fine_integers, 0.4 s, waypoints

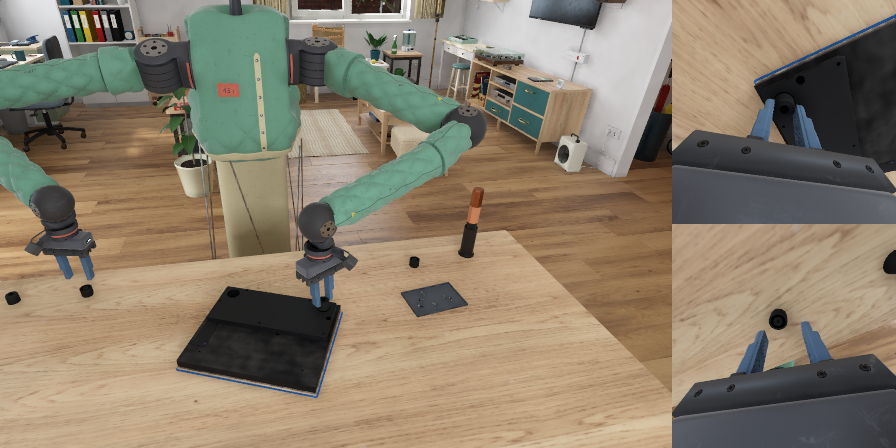R 523 -461 64, 0 0 -100, -25 -97 0, 47. L 736 147 71, 5 4 -100, 51 -86 -1, 28. Base. Camera 1531 21 758, -84 17 -51, 19 98 1
52306,-46140,6423,-31131,4003,-69,4729,73555,14712,7137,-30093,-8173,-848,2789,0,0,0

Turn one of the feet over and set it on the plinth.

52322,-46135,6402,-31129,4001,-62,4729,73562,14760,6515,-30052,-8152,-1013,1815,1,9,1
